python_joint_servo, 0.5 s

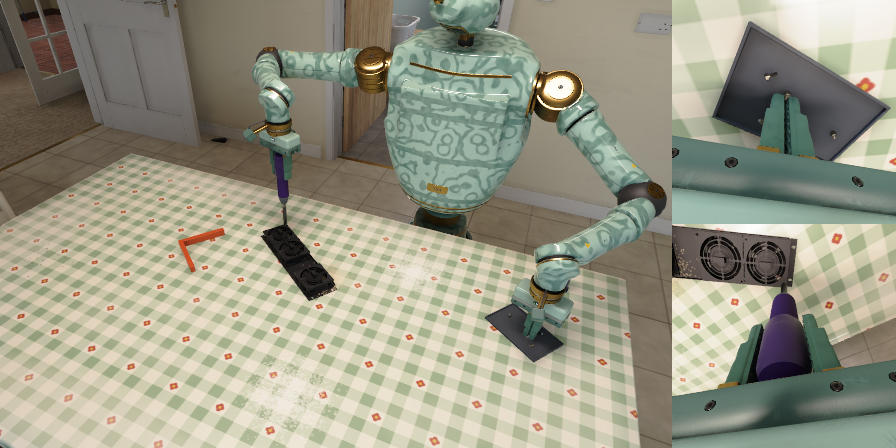R joints 68 87 -61 127 123 -110 92, 359 -390 203, 0 0 -100, -29 -96 0, 37. L joints 51 51 -59 94 92 -100 -132, 473 317 16, 0 0 -100, -34 -94 0, 3. Torso joints 304. Base. Camera 1306 205 821, -74 -34 -58, -42 91 1
right.servo_j([1.186, 1.510, -1.060, 2.214, 2.151, -1.917, 1.605])
right.gripper.move(0.037)
left.servo_j([0.890, 0.884, -1.038, 1.635, 1.607, -1.745, -2.301])
left.gripper.move(0.003)
torso.move(0.304)
base.move(0.000, 0.000, 0.000)

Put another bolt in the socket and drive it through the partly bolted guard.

right.servo_j([1.160, 1.604, -1.066, 2.184, 2.149, -1.758, 1.413])
right.gripper.move(0.027)
left.servo_j([0.935, 0.912, -1.040, 1.694, 1.678, -1.813, -2.214])
left.gripper.move(0.000)
